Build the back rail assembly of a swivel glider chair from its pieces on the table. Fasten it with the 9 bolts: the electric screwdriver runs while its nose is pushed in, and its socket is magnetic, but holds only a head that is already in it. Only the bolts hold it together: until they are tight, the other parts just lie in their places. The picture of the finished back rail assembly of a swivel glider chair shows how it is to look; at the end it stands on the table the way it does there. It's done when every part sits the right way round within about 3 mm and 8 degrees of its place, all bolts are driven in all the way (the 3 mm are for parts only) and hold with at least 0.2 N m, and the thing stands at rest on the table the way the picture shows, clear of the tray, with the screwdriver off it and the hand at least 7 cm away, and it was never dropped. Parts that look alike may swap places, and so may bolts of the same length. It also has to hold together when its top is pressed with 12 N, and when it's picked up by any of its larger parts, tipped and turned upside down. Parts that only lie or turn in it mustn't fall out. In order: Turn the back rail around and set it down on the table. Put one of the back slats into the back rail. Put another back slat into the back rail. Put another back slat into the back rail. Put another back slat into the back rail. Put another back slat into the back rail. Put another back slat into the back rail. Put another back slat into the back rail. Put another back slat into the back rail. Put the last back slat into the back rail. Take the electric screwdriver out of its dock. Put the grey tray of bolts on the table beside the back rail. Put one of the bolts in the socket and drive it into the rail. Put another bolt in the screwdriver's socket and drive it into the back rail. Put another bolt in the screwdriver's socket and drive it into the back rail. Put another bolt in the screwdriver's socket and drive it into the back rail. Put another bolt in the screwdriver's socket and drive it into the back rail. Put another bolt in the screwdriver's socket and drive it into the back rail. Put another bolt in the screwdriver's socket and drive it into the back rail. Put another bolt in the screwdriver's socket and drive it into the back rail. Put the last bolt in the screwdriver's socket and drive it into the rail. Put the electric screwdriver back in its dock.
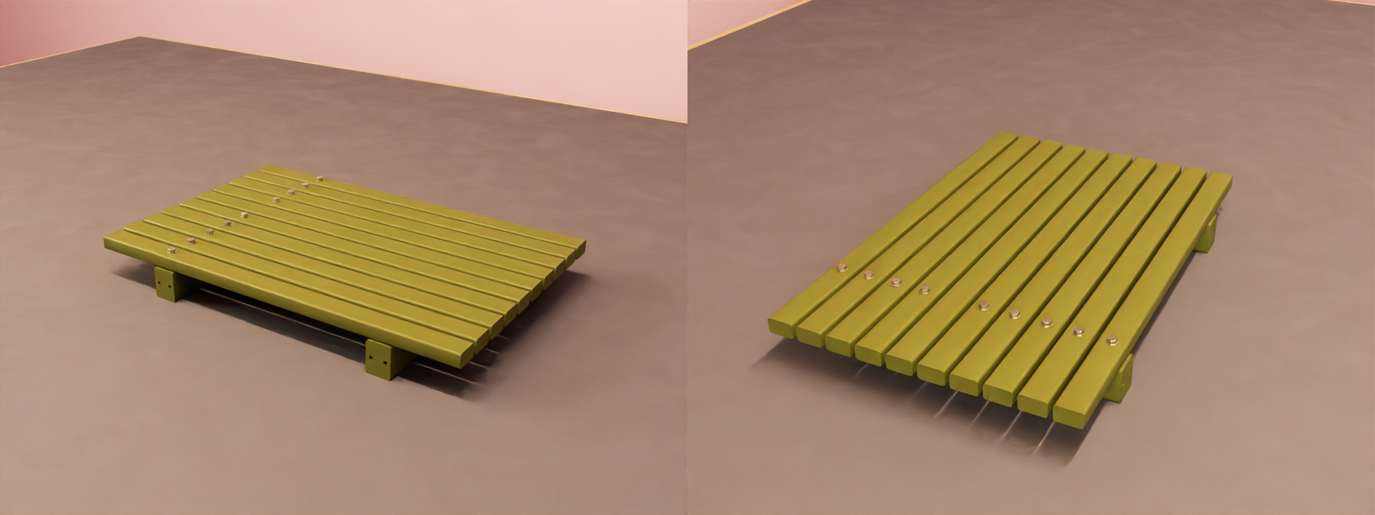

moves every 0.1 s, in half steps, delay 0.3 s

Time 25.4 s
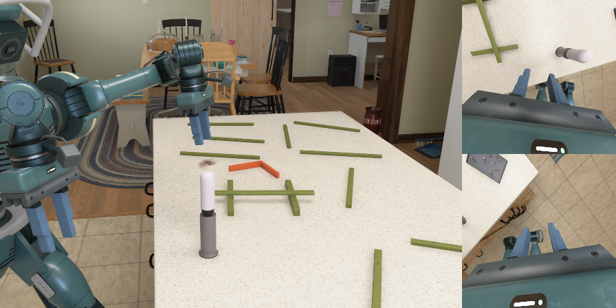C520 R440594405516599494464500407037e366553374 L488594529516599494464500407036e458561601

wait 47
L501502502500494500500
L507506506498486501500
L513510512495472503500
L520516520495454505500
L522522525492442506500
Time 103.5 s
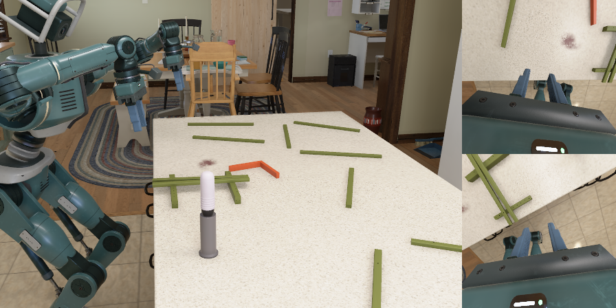C520 R443594556517599498491500400037e380555507 L457595690517599499497499400036e409568749

L505530561491436504500
L504532563491434504500
L504532565493434504500
L504532565493434504500
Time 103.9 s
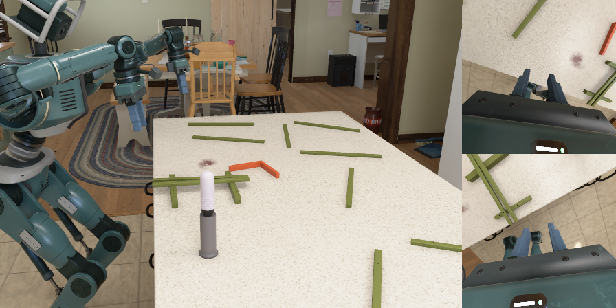C520 R443594556517599498491500400037e380555507 L459601703514599499540493408036e402572755

L502534563493436504500
L502538565495436505500
L504536565495434503500
L505534566495434503500
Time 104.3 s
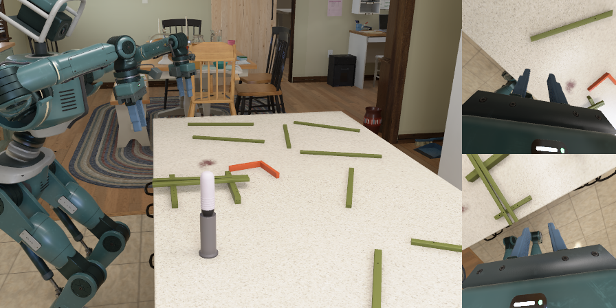C520 R443594556517599498491500400037e380555507 L459608717512599499580490440036e394575759

L506532564495436503500
L505532561495436503500
L505532561495434503500
L504532563495434503500
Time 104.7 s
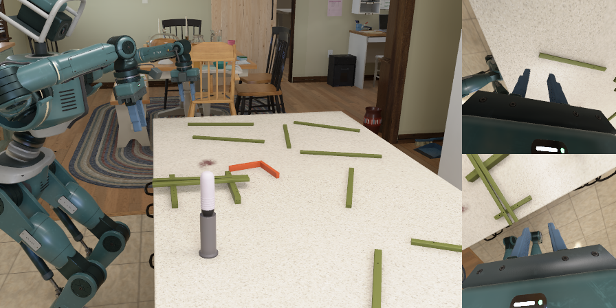C520 R443594556517599498491500400037e380555507 L460616732509600499599491487036e388577762

L504532563497436503500
L504534563497434503500
L504534563497434503500
L504532563499434504500
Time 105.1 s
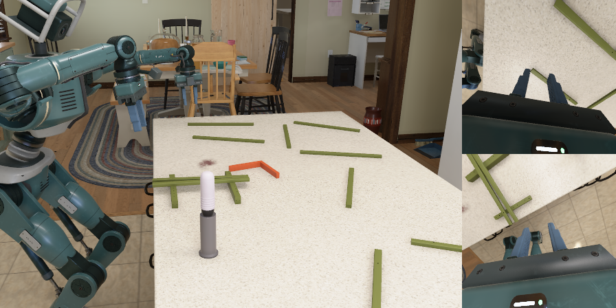C520 R443594556517599498491500400037e380555507 L461623745506600499593494537036e385579763

L505532561499434504500e509498498
L505534559499434504500
L505534561499436502500
L504536563501438502500
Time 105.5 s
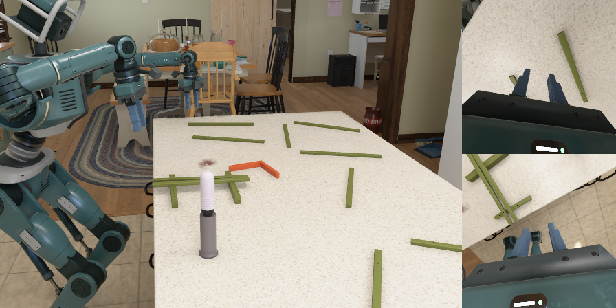C520 R443594556517599498491500400037e380555507 L462631760504600499563498578036e385580763

L503536550501450502500
L502540538499464502500
L503534521500480500500
L502524507502492501500
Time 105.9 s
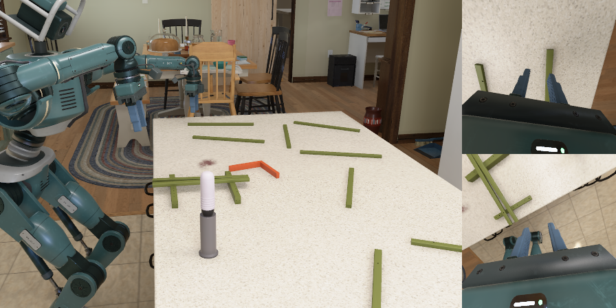C520 R443594556517599498491500400037e380554507 L462639773501600500518500598036e388580762

L502512501
L500504500
hold
hold
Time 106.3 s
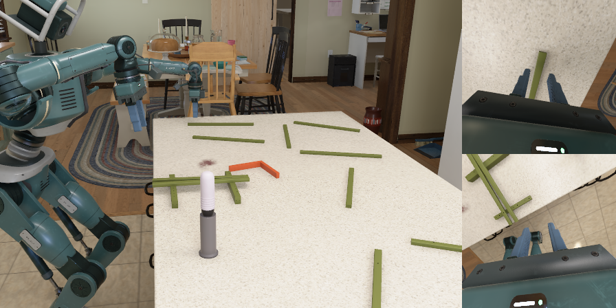C520 R443594556517599498491500400037e380554507 L463646778500600500499500600036e391582760

hold
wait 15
L500506500
L502516499
L502528499498500499500
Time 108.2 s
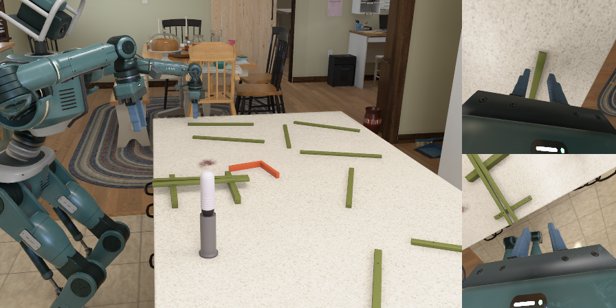C520 R443594556517599498491500400037e380554507 L463646778500600500499500600036e391582760

L501538498
L498536499
L500526500
L499516502
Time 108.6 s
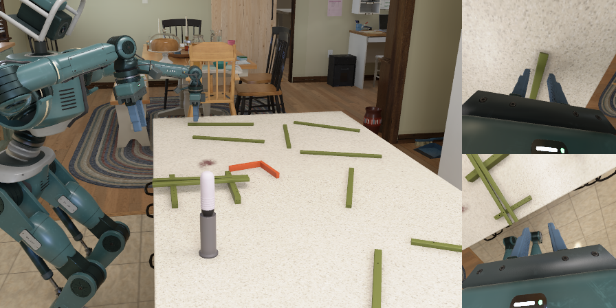C520 R443594556517599498491500400037e380554507 L463651778500600499499501600036e391583760

hold
hold
L501498498500500500464
hold
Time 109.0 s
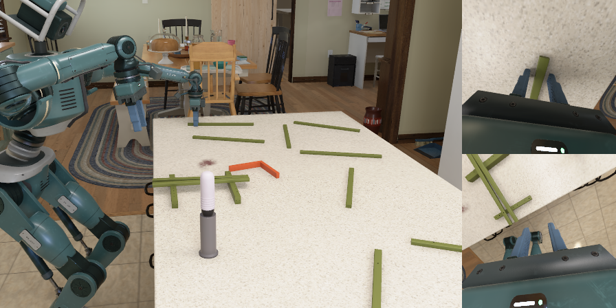C520 R443594556517599498491500400037e380554507 L463656778500600499499501600036e392585760

L500500500
hold
hold
hold
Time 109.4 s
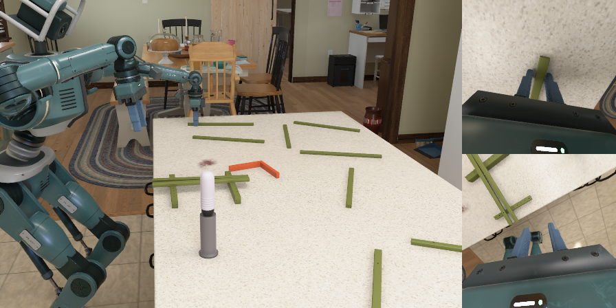C520 R443594556517599498491500400037e380554507 L463656778500600499499501600022e392585760

L500498500
L500486500
L500470500
L500450500
L500438500
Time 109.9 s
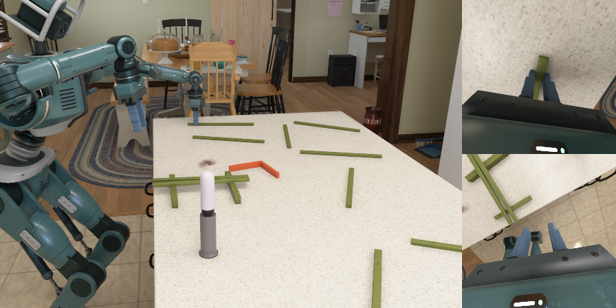C520 R443594556517599498491500400037e380554507 L463656778500600499499501600017e392585760

L500446500
L500462500
L500482500
hold
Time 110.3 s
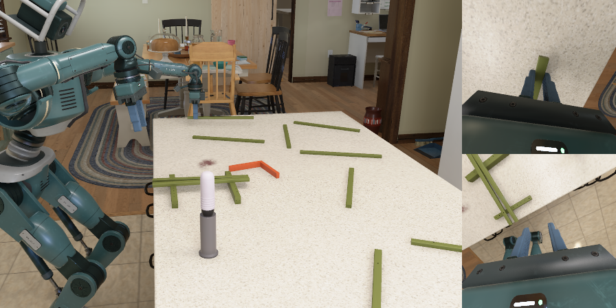C520 R443594556517599498491500400037e380554507 L463646778500600499499501600017e391583760

hold
L500500500501500498500
hold
hold
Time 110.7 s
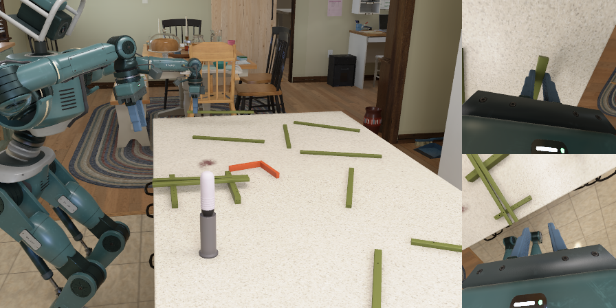C520 R443594556517599498491500400037e380554507 L463641778500600499499501600017e390582761

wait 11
R498502506500498500500 L502498494500504500500
R495504517499496502500 L505496483500512500500
R492506537499492504500 L506494462500526500500
R488510561499486504500 L508494438500540500500
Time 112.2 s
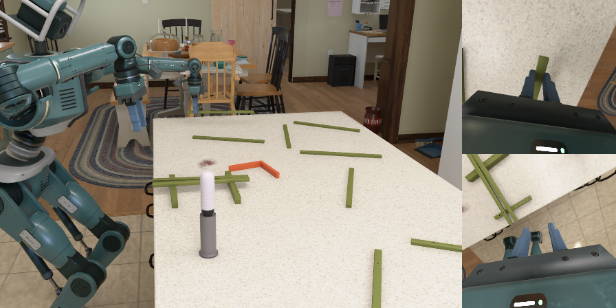C520 R443594556517599498491500400037e380554507 L463641778500600499499501600017e390581761

R483514580498482506500 L509492420500550500500
R482518590498482506500e549474540 L509490409500556500500
R481520594498480506500 L512490406498558499500
R482518592498478506500 L513488404498560499500
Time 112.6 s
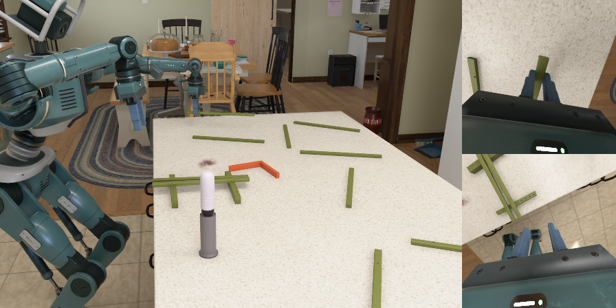C520 R441595564515599499497499400037e384553509 L464640770500600500519500598017e390581761

R482520590498480506500 L513486404500560500500
R480520592500480506500e555484560 L513486404500560500500
R480520592500480506500 L512488406498560499500
R483518595500480506500 L513490404498560499500
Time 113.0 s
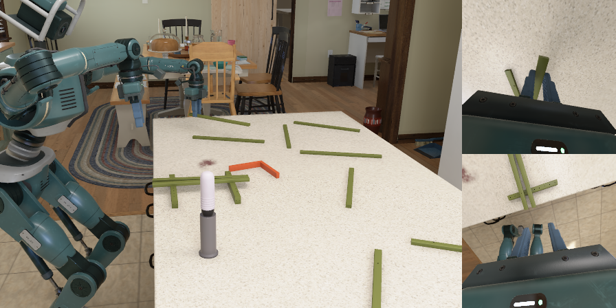C520 R437599584511599498513497401037e396548519 L467638749500600500559500580017e392582760

R483516595500478506500e548494577 L513488404500560500500e543496476
R481516594500478506500 L512486406500560500500
R480518592500480506500 L512486406498560499500
R483522580500484506500 L512490408498558499500
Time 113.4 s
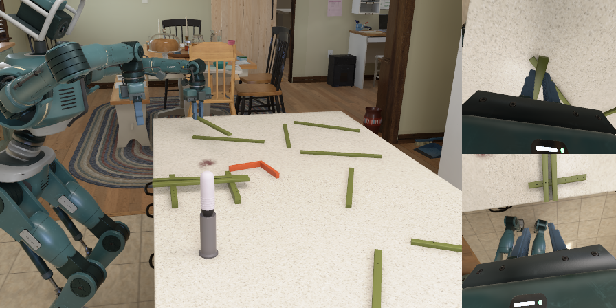C520 R433604605506600499528497404037e409545534 L470635728500600500590500545017e400582756

R485528564503486505500e524508558 L512490406500560500500
R489534541 L514488407500560500500
R495534519502496501500 L513486404498560501500
R498528506 L511486402498558501500
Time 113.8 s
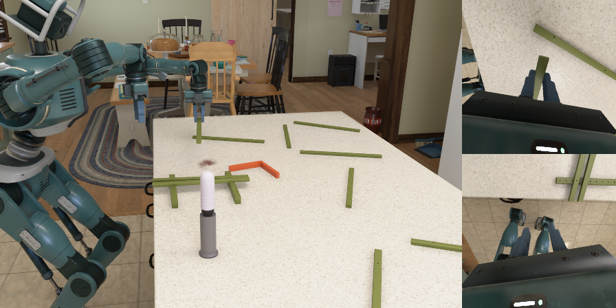C520 R429608625501600499542498409037e418546552 L472632707500600500600500499017e410582749

R500516500 L511488402500558500500
R500506500 L511486404501560498500
L512486408498558499500
L510488414498556499500
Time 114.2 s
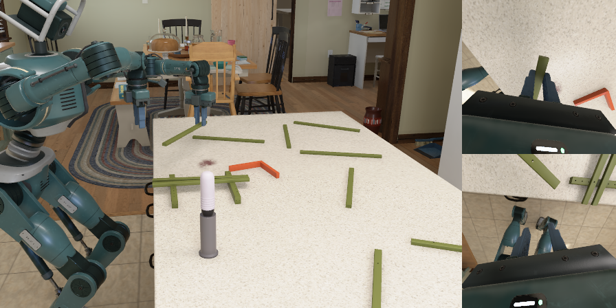C520 R427615631500600500546500411037e420548557 L475630686499600500589500454017e422581738

L509492428498546499500
R501500498 L507494450500532500500
L505496472500518500500
L503498490500508500500
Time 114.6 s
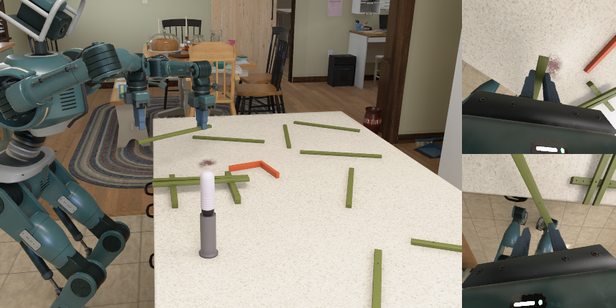C520 R427616631500600500546500411037e421548557 L478627665500600500560500420017e431580724

hold
hold
hold
hold
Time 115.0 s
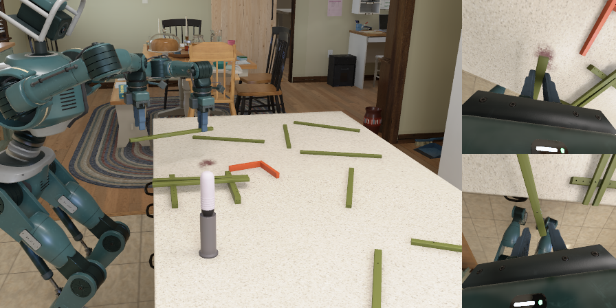C520 R428616631500600500546500411037e421548557 L479626658500600500546500411017e434580717

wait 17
R500506500
R500514500
R500524500
R501532498500498500500
R501534498
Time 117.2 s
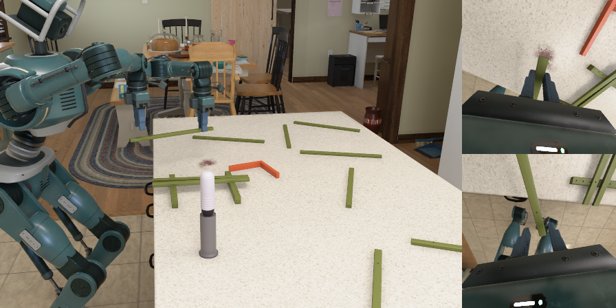C520 R428616631500600500546500411037e421549557 L479626658500600500546500411017e434580718

R498532499
R498524499
R500516500
R500508500
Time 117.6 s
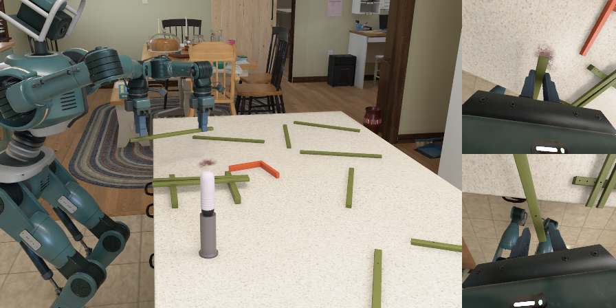C520 R428623631500600500547500412037e422552557 L479626658500600500546500411017e434580718

hold
hold
R500500500500500500464
hold
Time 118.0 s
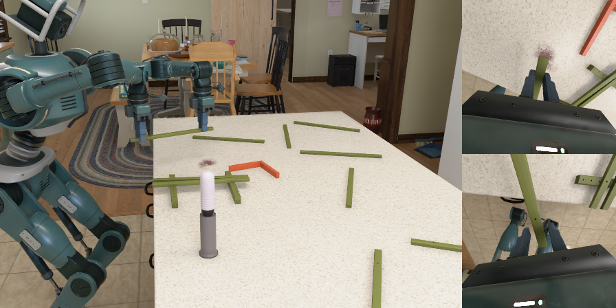C520 R428626630500600500547500412037e423554558 L479626658500600500546500411017e434580718

hold
hold
hold
hold
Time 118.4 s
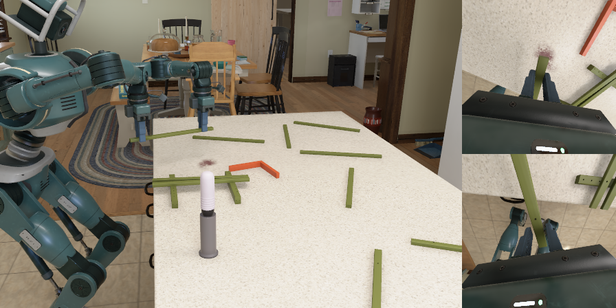C520 R427626630500600500547500412023e423554558 L479626658500600500546500411017e434580718

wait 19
L500500500500500500519
hold
hold
hold
